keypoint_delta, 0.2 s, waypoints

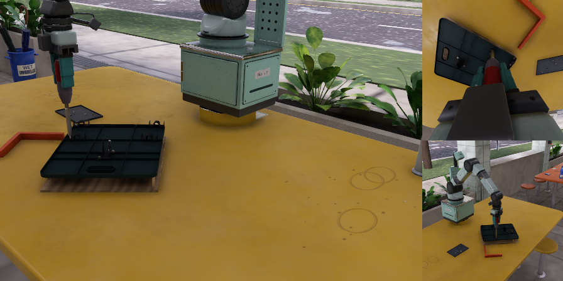R -356 276 1009, 0 100 -1, -66 0 75, 35. Camera 479, 1 39 92, 100 -2 0

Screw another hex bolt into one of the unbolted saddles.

R500502500494501508507501493
